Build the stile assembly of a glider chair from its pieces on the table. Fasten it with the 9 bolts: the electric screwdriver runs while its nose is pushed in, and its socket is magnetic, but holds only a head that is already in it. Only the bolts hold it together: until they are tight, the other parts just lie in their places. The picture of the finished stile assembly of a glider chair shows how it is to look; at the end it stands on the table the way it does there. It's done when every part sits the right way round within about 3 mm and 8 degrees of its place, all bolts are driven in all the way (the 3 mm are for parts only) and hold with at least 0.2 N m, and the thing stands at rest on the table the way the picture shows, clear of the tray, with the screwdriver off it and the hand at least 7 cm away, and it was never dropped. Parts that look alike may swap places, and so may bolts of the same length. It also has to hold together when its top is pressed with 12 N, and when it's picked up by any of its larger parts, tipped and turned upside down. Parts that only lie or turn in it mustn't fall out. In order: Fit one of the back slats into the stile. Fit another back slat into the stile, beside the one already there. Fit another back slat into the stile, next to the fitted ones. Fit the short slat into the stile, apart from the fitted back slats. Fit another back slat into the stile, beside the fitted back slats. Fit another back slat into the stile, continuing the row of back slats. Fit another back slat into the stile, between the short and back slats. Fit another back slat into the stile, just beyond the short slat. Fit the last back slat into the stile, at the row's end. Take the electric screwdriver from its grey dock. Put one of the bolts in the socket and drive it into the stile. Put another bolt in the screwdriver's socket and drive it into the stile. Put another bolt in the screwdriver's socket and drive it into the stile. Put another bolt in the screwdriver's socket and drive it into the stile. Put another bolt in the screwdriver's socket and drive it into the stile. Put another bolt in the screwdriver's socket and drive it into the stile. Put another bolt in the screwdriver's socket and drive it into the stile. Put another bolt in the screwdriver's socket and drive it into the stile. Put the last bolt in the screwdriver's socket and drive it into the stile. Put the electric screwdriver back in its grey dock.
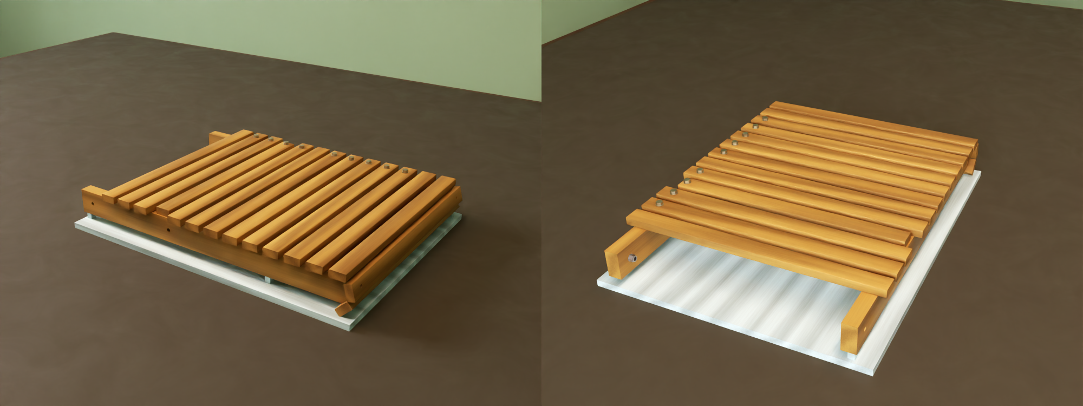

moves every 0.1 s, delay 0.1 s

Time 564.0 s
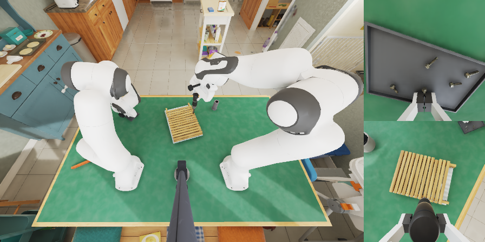C559 R523659392459589478450499587036e583559304 L383722395500600500595500469002e422579345 E500560

R499500499 L500492500
L500492500
R499501499 L500495500
R500501499 L500498500
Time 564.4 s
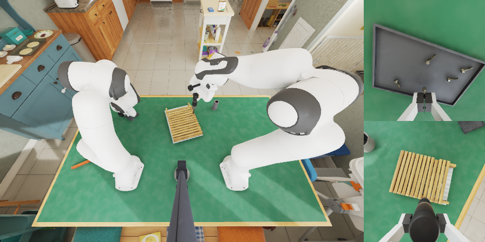C559 R523659392460589478450499587036e583559304 L383719395500600500595500469002e423577342 E500560

R501501499500500500500
hold
hold
hold
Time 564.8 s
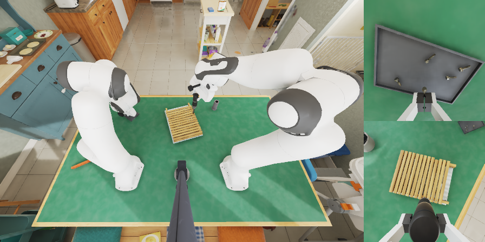C559 R523659392459589478450499587036e583559303 L383719395500600500595500469002e423576342 E500560

R500501499
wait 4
R501501499
hold
hold
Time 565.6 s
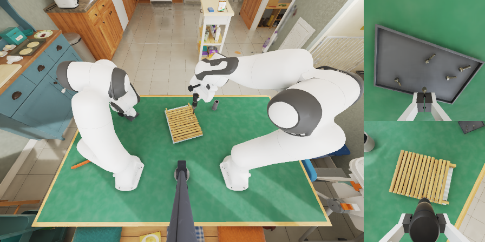C559 R523659392459589478450498587036e583559303 L383719395500600500595500469002e423576342 E500560

hold
R499500499
hold
hold
R499501501
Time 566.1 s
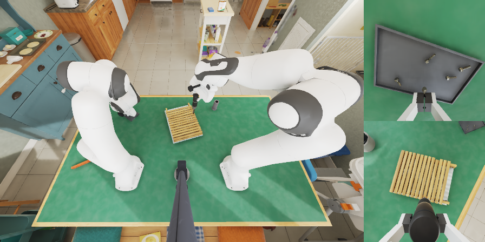C559 R523659391460589478450499587036e583559303 L383719395500600500595500469002e423576342 E500560

R500501501
R500500502
hold
hold
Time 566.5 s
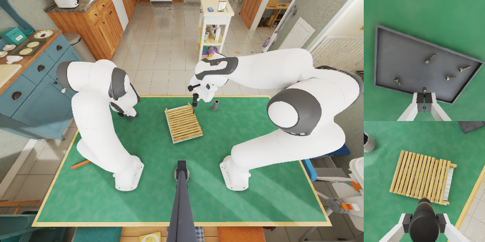C559 R523659392460589478450499587036e583559303 L383719395500600500595500469002e423576342 E500560

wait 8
R500501500
R500503500
R500504500
R500504500
R500504500
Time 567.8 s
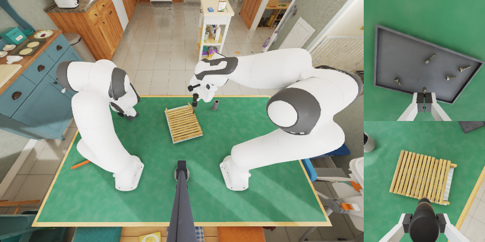C559 R523659392460589477450500587036e583559304 L383719395500600500595500469002e423576342 E500560

R500505500
hold
R500504499
R500505499
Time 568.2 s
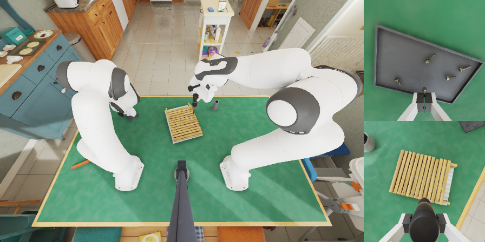C559 R523660392460589477450500587036e583559305 L383719395500600500595500469002e423576342 E500560

hold
hold
hold
hold
